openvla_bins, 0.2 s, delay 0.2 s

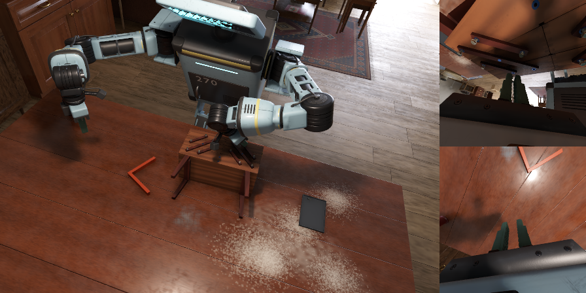R -478 -69 1082, -10 68 73, 50 67 -55, 18. L 91 -17 1185, 45 38 81, -51 -63 58, 6. Base. Camera 1019, 9 -68 -73

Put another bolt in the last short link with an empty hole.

128 128 128 128 128 128 42 128 129 129 128 128 128 0 128 128 128
